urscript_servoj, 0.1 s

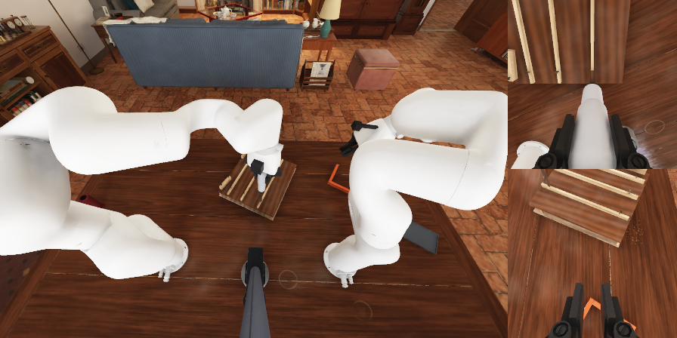R joints -93 -24 58 128 48 97 39, 415 -354 250, 0 64 -77, 100 0 0, 17. L joints 34 -13 22 124 5 68 29, 278 -18 260, 0 0 -100, -42 -91 0, 34. Camera -87 2 799, 59 2 -81, 3 -100 0
servoj([-1.6211, -0.4159, 1.0107, 2.2387, 0.8436, 1.6930, 0.6885]) # right
rq_move(207) # right
servoj([0.6004, -0.2321, 0.3759, 2.1723, 0.0908, 1.1905, 0.4987]) # left
rq_move(158) # left

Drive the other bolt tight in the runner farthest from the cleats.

servoj([0.6008, -0.2330, 0.3756, 2.1839, 0.0927, 1.1807, 0.4977]) # left
rq_move(255) # left
